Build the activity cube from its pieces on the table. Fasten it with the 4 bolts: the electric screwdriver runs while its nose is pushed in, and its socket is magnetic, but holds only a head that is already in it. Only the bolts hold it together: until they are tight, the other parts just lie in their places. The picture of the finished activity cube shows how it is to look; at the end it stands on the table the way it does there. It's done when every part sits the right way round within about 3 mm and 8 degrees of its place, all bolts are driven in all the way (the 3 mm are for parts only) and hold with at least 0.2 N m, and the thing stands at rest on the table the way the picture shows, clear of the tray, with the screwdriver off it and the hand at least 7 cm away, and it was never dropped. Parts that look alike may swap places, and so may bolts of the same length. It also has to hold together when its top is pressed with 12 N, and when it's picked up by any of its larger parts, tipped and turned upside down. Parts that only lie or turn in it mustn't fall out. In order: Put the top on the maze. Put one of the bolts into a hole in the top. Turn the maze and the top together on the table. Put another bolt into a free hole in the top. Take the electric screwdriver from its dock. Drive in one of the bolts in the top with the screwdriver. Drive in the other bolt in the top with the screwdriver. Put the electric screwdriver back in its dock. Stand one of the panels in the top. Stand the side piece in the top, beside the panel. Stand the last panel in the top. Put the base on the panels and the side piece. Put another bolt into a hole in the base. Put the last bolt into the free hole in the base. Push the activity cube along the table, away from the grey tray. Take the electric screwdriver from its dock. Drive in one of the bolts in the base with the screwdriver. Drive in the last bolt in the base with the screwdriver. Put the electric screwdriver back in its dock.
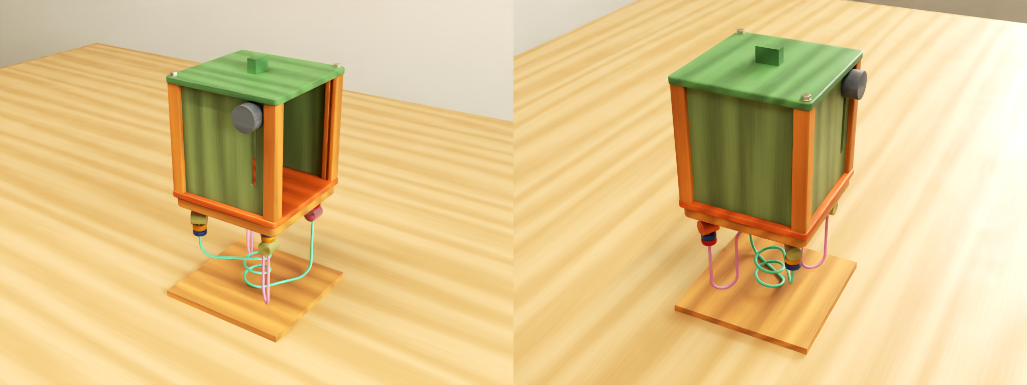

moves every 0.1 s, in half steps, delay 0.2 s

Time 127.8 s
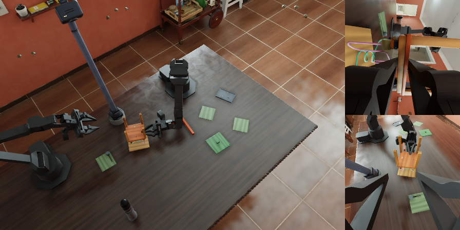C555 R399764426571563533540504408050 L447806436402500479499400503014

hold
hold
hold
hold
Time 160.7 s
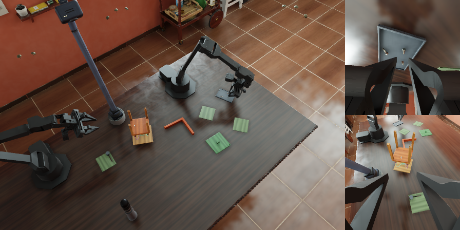C555 R399764426571562533540504408050 L582822514456588516467500406020

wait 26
L509496495499500494497
L513502490498500493500
L513510490498498493496
L508516493498496496500
L503516497
L501510498500496500500
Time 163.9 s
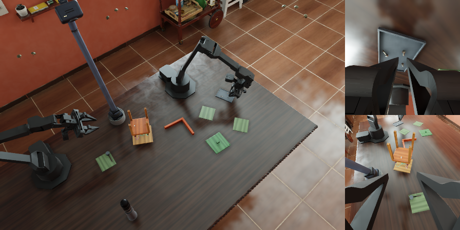C555 R399764426571562533540504408050 L583824513457589515467500405014

hold
L502498501
hold
L503494500500498497500
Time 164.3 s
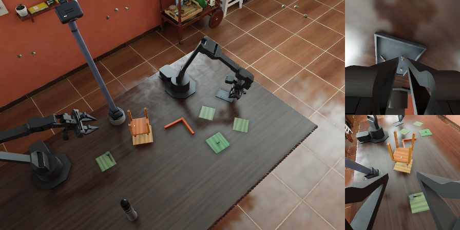C555 R399764426571562533540504408050 L583826513457589515468500405014

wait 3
L504492498
L508494496
L509498495
L507502495
L504504495
L504506495
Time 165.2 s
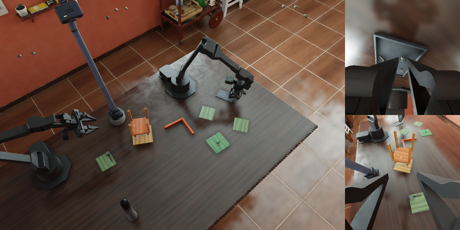C555 R399764426571562533540504408050 L583827513456589515469500405014

L503506497
hold
hold
hold
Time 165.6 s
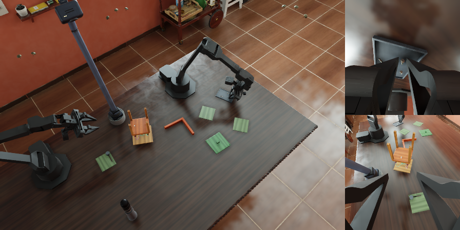C555 R399764426571562533540504408050 L584828513457589515469500405014

hold
hold
hold
hold
L503500497498500499486
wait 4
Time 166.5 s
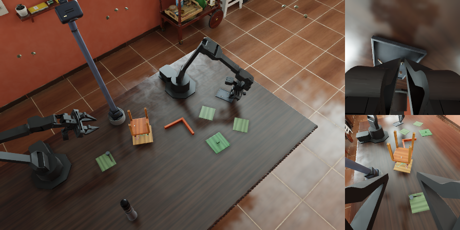C555 R399764426571562533540504408050 L584828513457589514469500405006

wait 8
L506490499500498497500
L512474502499498494500
L514458498499500492500
L514442496498502490500
L516434493
L513436493
L513448493
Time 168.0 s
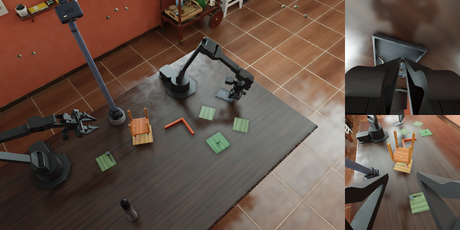C555 R399764426571562533540504408050 L583825513457589515469501405006

hold
L512468494
hold
hold
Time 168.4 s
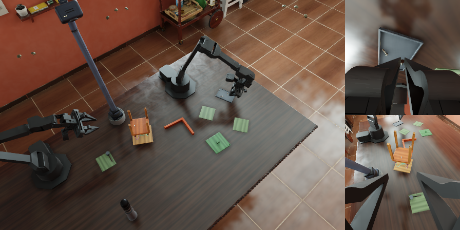C555 R399764426571562533540504408050 L584821513457589515469501405006

hold
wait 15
L507476488498506493500
L497478475494512495500
L486476453488522496500
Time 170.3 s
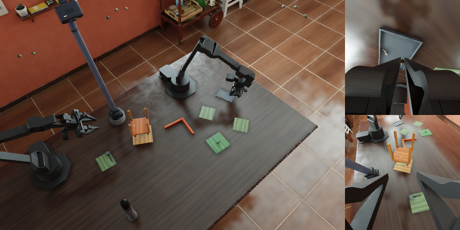C555 R399764426571562533540504408050 L584820513457589515469501405006

L478474428481532495500
L469472414475540496500
L463472406471544497500
L460470406470544496500
